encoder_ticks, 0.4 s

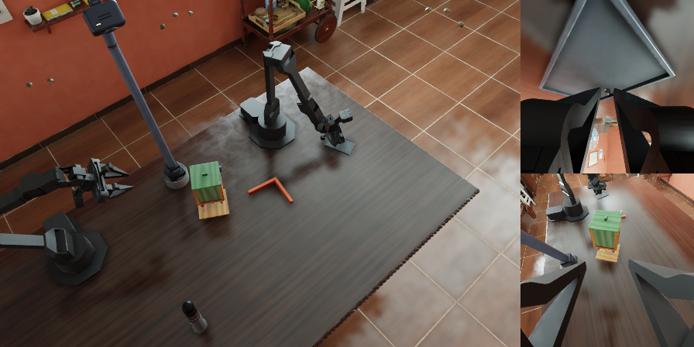R joints 74 -44 121 2 52 -3, 136 -195 323, 20 75 -63, 97 -25 1, 50. L joints -25 -3 152 -99 22 -52, 309 666 17, 33 55 -77, -86 51 0, 14. Camera 941 -272 1317, -46 34 -82, 63 77 -3
2886,1546,3429,2067,2636,2019,50,1767,2019,3773,916,2293,1457,14

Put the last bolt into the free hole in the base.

2886,1546,3429,2067,2636,2019,51,1765,2020,3774,912,2296,1460,2
